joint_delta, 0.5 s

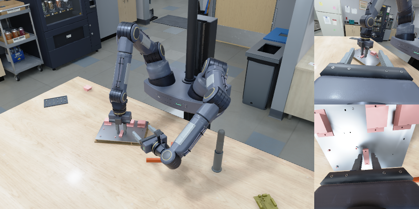R joints -25 58 -22 99 -1 28 -15, 476 -105 39, 2 1 -100, -49 87 0, 27. L joints 26 76 25 54 32 96 57, 538 99 178, -33 -94 0, -94 33 0, 73. Torso joints 535. Base. Camera 1331 799 1007, -66 -51 -54, -60 80 -2

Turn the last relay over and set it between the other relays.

R497492499503499505501496 B500500500
